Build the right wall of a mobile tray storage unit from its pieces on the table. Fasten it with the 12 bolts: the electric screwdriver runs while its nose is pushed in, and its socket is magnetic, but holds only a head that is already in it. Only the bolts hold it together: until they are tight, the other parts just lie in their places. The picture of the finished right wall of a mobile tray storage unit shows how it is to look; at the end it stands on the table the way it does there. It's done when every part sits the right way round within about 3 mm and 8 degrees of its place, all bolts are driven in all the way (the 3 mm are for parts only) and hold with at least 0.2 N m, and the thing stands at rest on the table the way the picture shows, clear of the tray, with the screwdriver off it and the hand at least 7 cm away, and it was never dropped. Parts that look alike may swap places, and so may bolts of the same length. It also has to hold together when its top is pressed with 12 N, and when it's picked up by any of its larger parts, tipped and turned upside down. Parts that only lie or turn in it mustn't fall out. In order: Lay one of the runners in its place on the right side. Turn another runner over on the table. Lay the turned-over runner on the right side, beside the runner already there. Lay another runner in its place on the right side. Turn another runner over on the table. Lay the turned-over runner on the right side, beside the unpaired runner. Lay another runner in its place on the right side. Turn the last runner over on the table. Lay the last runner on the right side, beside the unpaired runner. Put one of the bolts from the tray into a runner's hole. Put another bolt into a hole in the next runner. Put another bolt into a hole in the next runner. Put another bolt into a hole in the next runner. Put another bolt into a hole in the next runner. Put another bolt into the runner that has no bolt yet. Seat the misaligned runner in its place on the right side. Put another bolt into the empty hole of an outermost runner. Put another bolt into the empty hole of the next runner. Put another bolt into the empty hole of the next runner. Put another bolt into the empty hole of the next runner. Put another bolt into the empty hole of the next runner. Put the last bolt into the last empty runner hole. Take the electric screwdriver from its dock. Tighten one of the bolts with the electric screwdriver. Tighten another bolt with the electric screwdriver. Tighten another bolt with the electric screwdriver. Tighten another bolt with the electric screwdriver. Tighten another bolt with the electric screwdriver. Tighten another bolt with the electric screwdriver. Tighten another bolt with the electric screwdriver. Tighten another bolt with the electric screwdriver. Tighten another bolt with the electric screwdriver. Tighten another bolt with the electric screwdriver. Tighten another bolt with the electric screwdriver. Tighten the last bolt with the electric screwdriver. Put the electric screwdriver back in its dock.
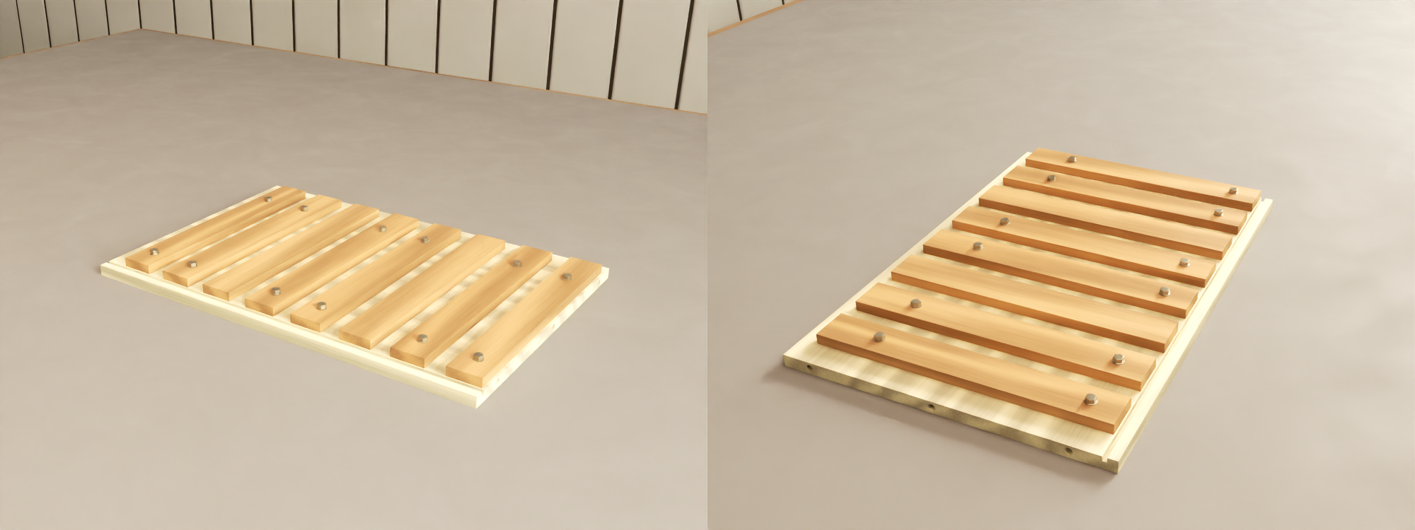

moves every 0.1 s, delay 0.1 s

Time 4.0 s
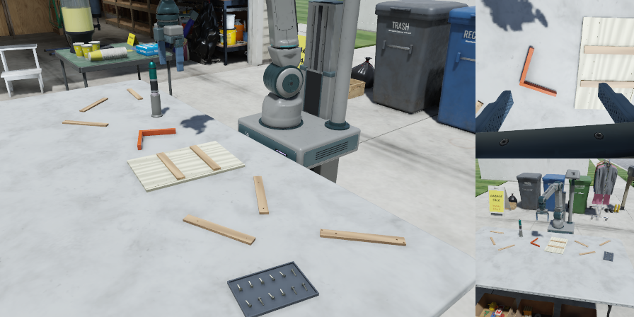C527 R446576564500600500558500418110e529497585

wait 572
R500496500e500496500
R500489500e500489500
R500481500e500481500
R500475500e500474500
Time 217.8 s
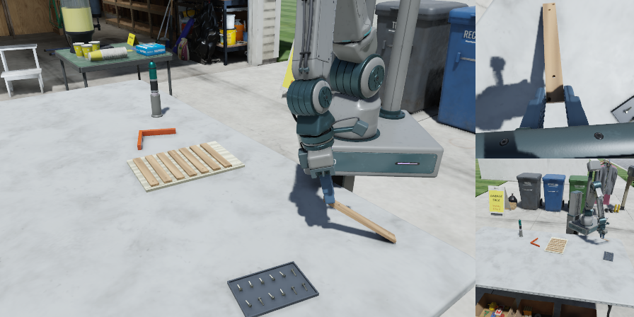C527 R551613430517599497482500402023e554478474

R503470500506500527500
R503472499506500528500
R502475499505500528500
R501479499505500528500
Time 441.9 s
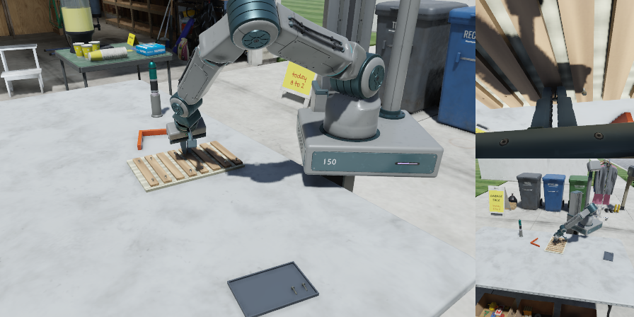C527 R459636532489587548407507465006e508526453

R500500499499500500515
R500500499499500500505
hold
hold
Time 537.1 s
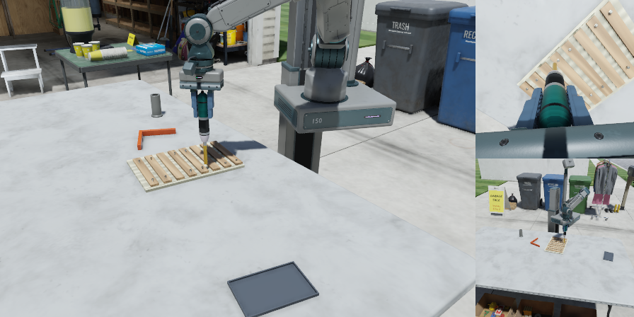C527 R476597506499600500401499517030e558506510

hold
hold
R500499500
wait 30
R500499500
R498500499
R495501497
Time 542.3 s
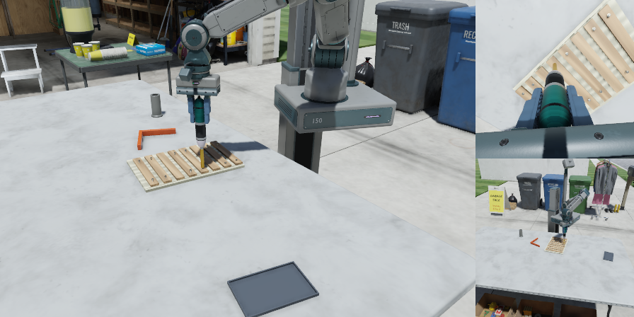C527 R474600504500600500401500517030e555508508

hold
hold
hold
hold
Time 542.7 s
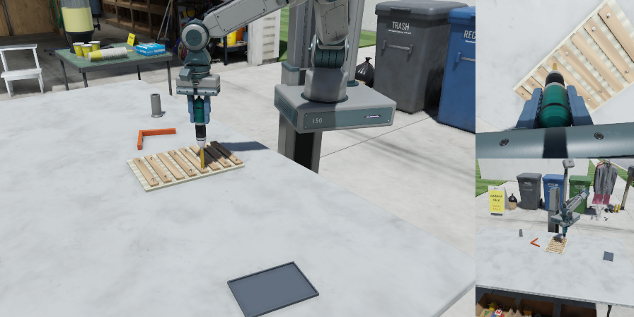C527 R474600504500600500401500517030e555508508

R500504500
hold
R500504499
hold
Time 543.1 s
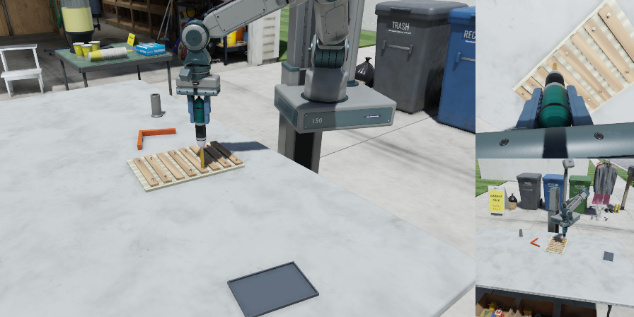C527 R474601504500600500401500517030e555509508

hold
hold
R500504500
hold
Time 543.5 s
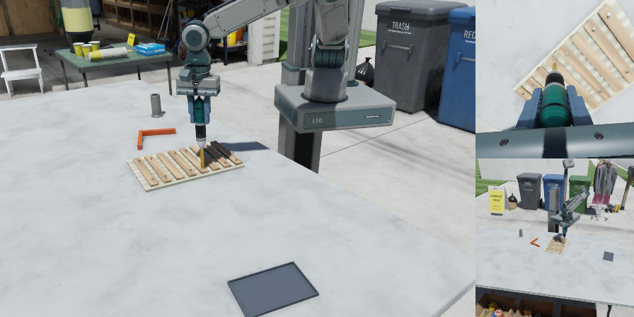C527 R474601504500600500401500517030e555509508

hold
R500504500
hold
hold
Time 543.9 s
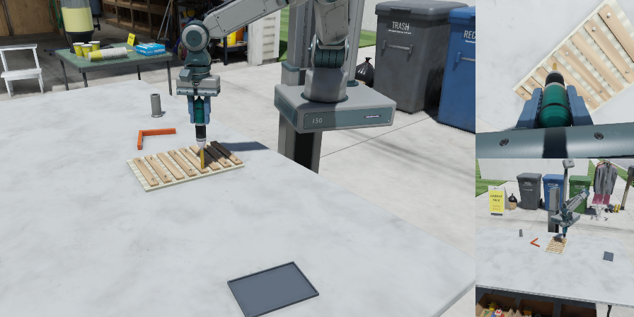C527 R474601504500600500401500517030e555509508

hold
hold
R499504499
hold
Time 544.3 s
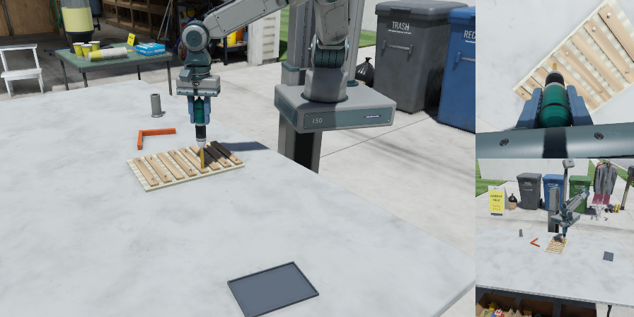C527 R474601504500600500401500517030e555509508

R500504500
hold
hold
R499504500
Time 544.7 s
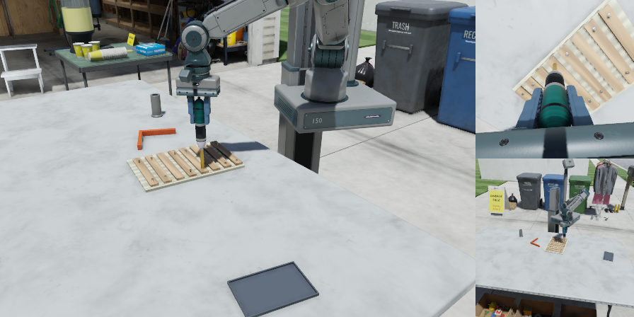C527 R474601504500600500401500517030e555509508

hold
hold
R500504500
hold
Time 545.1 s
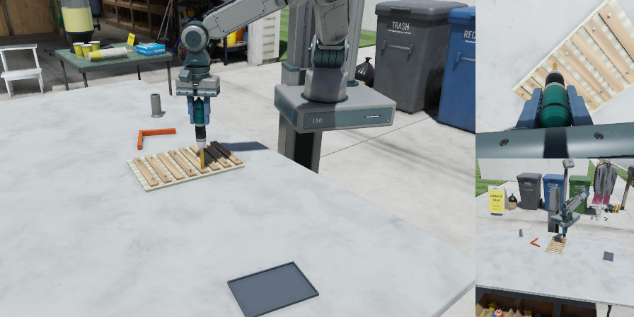C527 R474601504500600500401500517030e555509508

hold
R500504500
hold
hold
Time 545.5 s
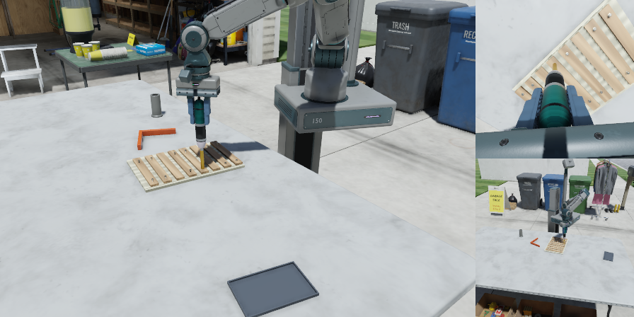C527 R474601504500600500401500517030e555509508

hold
hold
hold
hold
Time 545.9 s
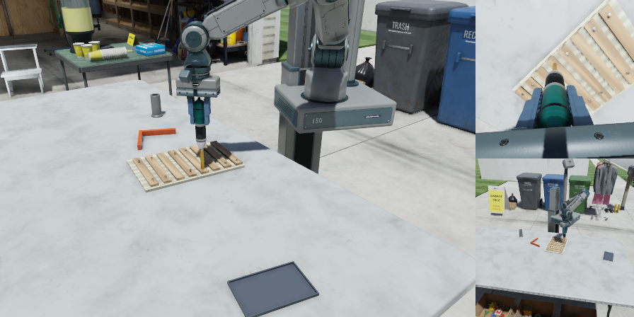C527 R474601504500600500401500517030e555509508

hold
hold
hold
hold
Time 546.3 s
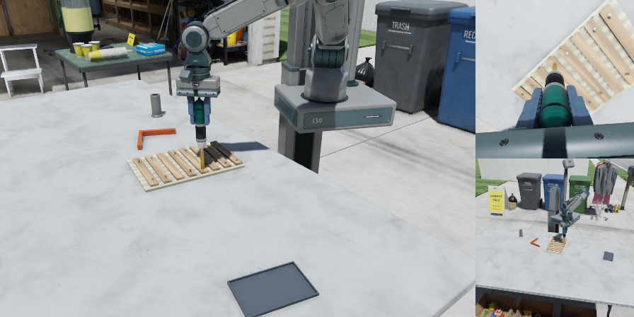C527 R474601504500600500401500517030e555509508

hold
hold
hold
hold
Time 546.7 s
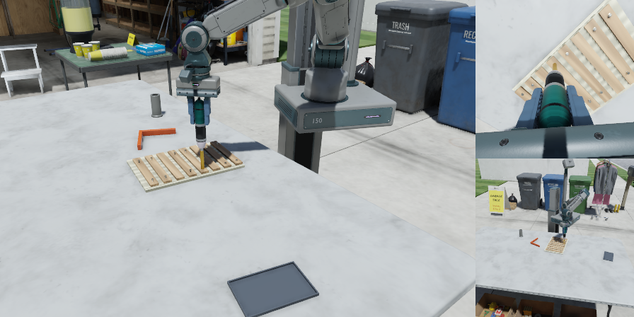C527 R474601504500600500401500517030e555509508

R498503499501500499500
R493502496503500495500
R488502494505501491500
R485503492506501489500
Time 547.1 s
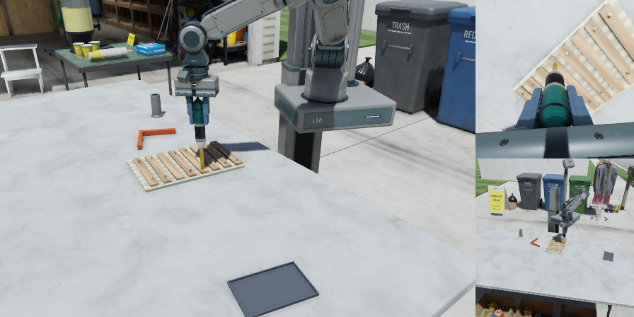C527 R472601503505600503402504517030e549513507

R484504491506501489500
R484505491506500489500
R484507492506500489500
R483508491506500489500
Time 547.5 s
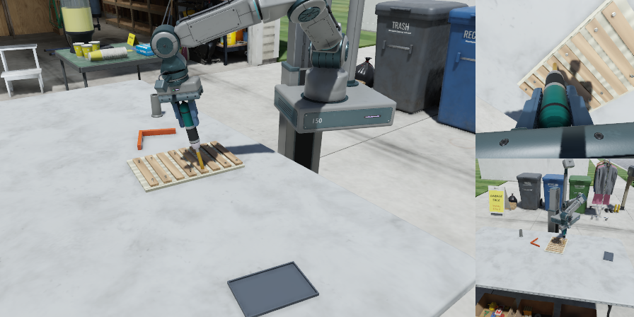C527 R466602499523597513404520519030e534524507

R484509492505499489500
R487508493504499491500
R491506495503500495500
R494503496502500498500
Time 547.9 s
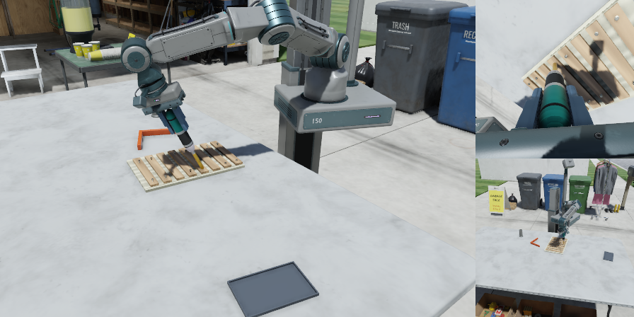C527 R460604497538590521408534521030e519537511

R495501498501500499500
R496497498
R498493498499500502500
R500490499498500504500
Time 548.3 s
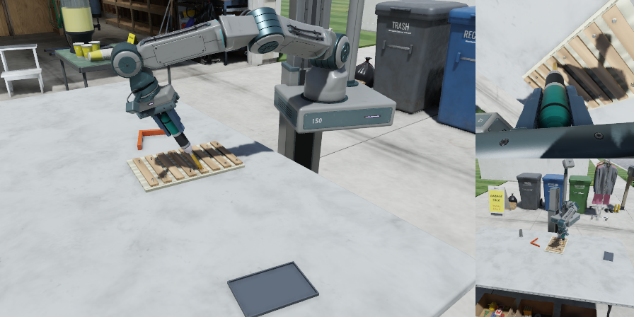C527 R458604495540589522409536521030e517539512

R504488502496501507500
R511486505494501513500
R517485507491500518500e558452486
R521487510489500521500
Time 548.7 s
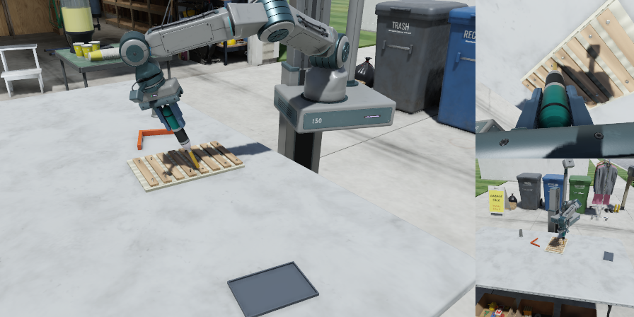C527 R460599497527595515405524520030e532524508

R520491511490499520500
R516496509493499515500
R510499506496499509500
R504500503498500504500
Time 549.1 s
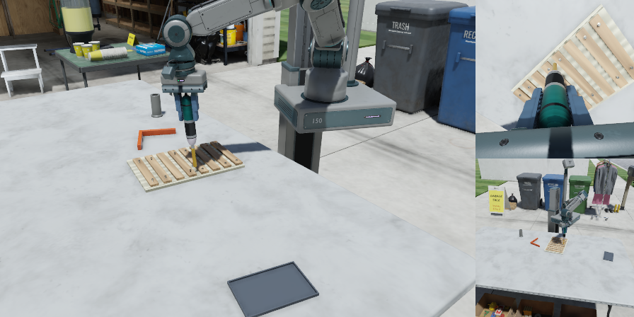C527 R468597500502600501401501517030e551510508

hold
hold
hold
hold
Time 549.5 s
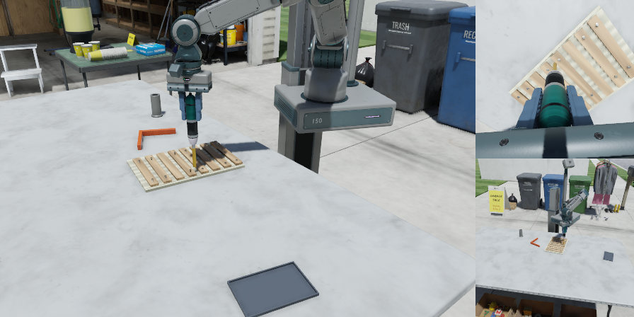C527 R468597501500600500401500517030e551510509

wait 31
R500499500
R497500499
R495500497
R493501497
R493500497
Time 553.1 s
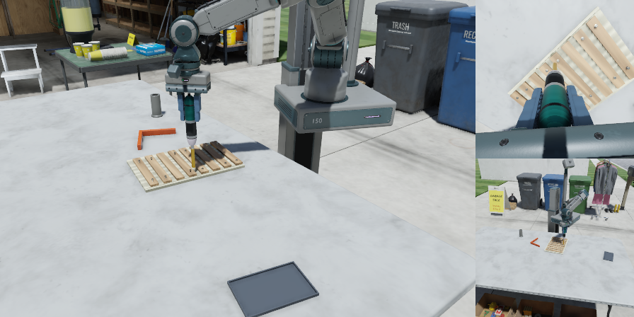C527 R467598500500600500401500517030e550511508

R495500498
R498501499
R500503500
R500505500
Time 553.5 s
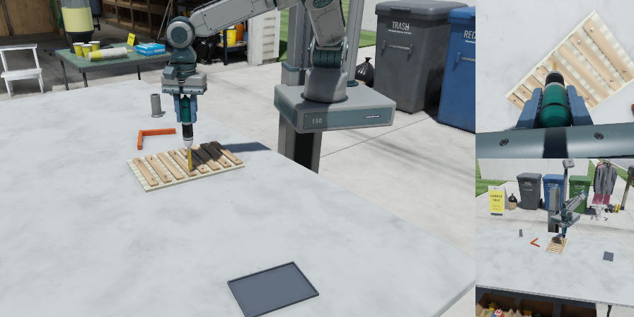C527 R465598499500600500401500517030e548512508

R500506500
R500508500
R500507500
hold
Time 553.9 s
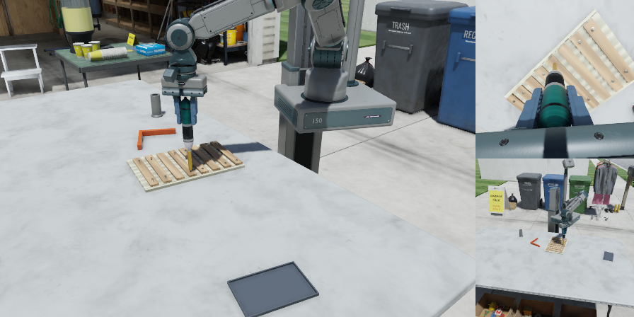C527 R465600499500600501401500517030e548513508

R499505500
hold
hold
R500504500500500501500
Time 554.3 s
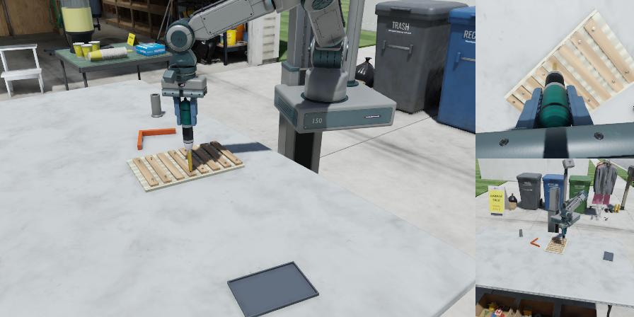C527 R465600499500600500401500517030e547513508

hold
hold
hold
hold
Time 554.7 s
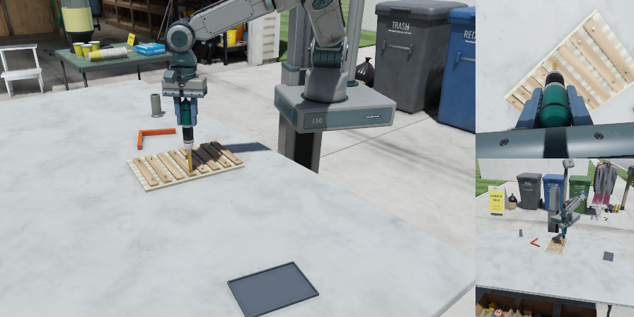C527 R465600499500600500401500517030e548513508

hold
hold
R500504499
hold
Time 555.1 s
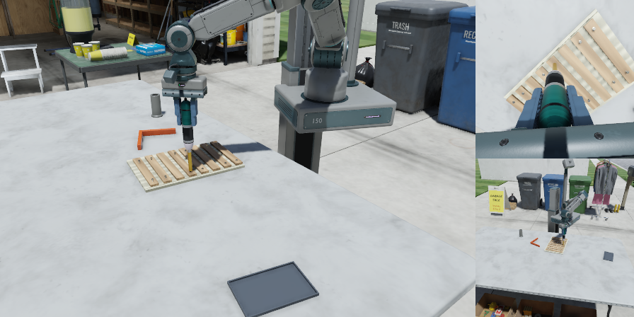C527 R465600499500600500401500517030e548513508

hold
hold
R499504500
hold
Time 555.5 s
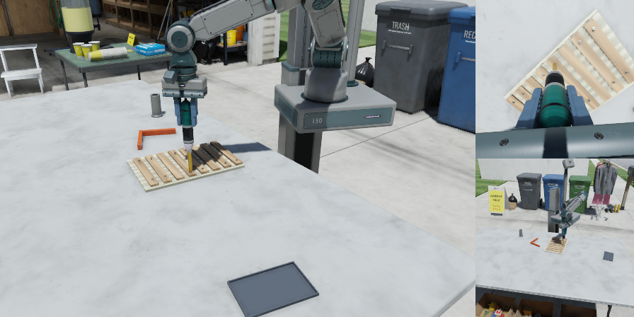C527 R465601499500600500401500517030e548513507

hold
hold
hold
hold
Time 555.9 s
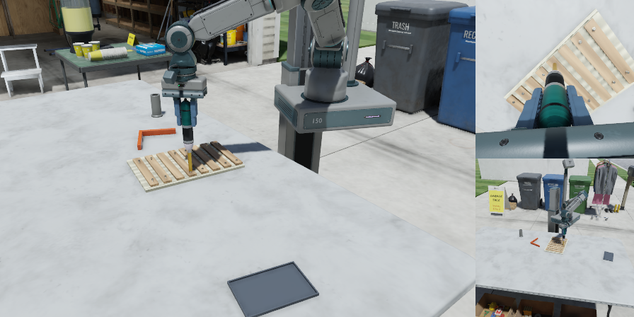C527 R465601499500600500401500517030e547513508

R500504500
hold
R499504500
R499504500
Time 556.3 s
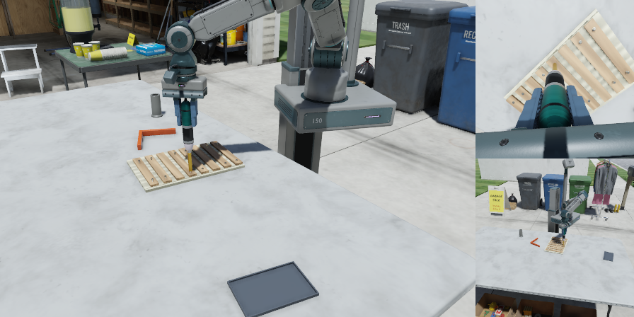C527 R465601499500600500401500517030e548513508

hold
R500504500
hold
hold
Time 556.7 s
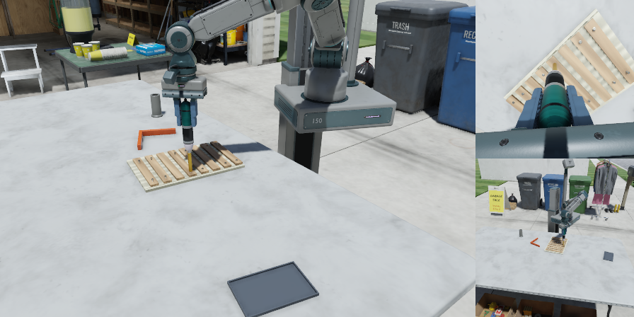C527 R465601500500600500401500517030e548513508

hold
hold
hold
hold
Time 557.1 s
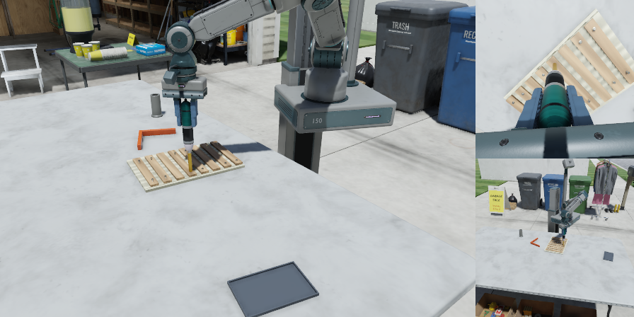C527 R465601499500600500401500517030e548513507

R499504499
hold
R500504500
R500504500
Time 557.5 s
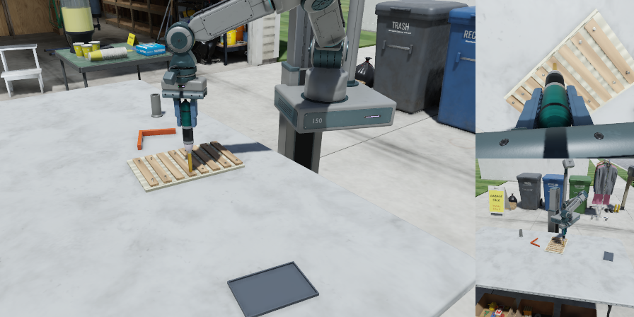C527 R465601499500600500401500517030e547513507

hold
hold
hold
hold
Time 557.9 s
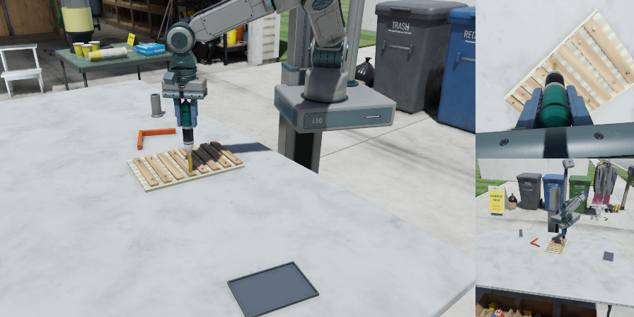C527 R465601499500600500401500517030e547513507

hold
hold
hold
hold
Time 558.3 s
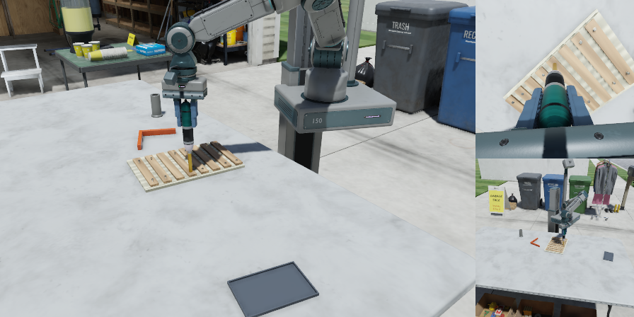C527 R465601499500600500401500516030e547513507

hold
hold
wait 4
R498503498501500500500
R496503493505500498500
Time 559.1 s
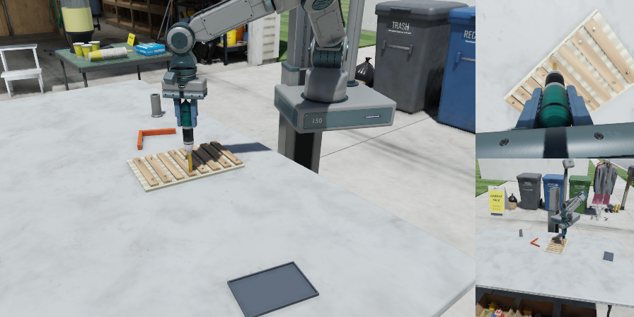C527 R465601499500600501401500517030e547514507

R493503488509500496500
R492504485511500496500
R491504484511501495500
R491505484512500495500
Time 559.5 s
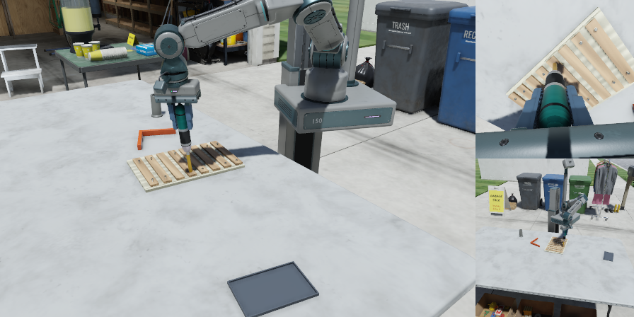C527 R462601494508598516402506518030e541524504

R490507483512500495500
R491508483512499495500
R491509484511499496500
R493508486509499497500
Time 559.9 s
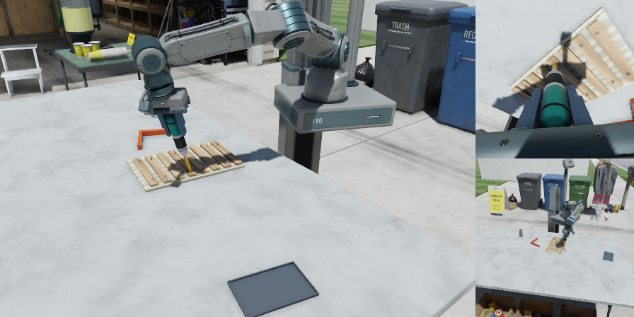C527 R459603487518592535403512519030e528540504

R494506490506500498500
R495504493503500499500
R497501495501500500500
R498497496
